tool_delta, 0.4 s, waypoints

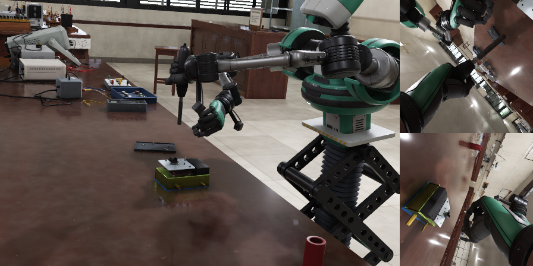R 10 396 1457, -83 46 -32, 34 -3 -94, 0, tips 18 41 106, 20 51 107, 7 45 64, -10 42 57, -22 41 52. L -86 218 1418, -87 10 48, -49 -18 -85, 0, tips 36 -63 103, 20 -36 70, 5 -35 70, -9 -30 66, -21 -29 65. Base. Camera 540, 2 26 97, 100 -8 0

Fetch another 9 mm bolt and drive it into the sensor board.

R505499514506532504506t500490502i499511501m500499510r500499504l501498507 L531563450469507497500t499499499i501492486m499490486r498490485l498488482 B500500500
